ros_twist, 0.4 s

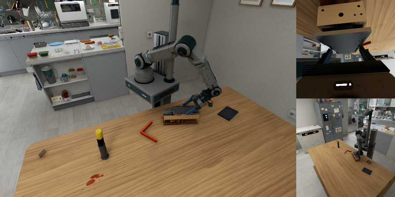R 10 402 110, 59 -45 -67, 61 79 1, 88. Base. Camera 744 870 811, -52 -62 -59, -76 65 -2

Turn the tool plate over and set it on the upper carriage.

twist: {linear: {x: 0.002, y: 0.000, z: -0.007}, angular: {x: 0.00, y: 0.00, z: 0.00}}
gripper: {position: 0.078}
cmd_vel: {linear: {x: 0.000, y: 0.000}, angular: {z: 0.000}}
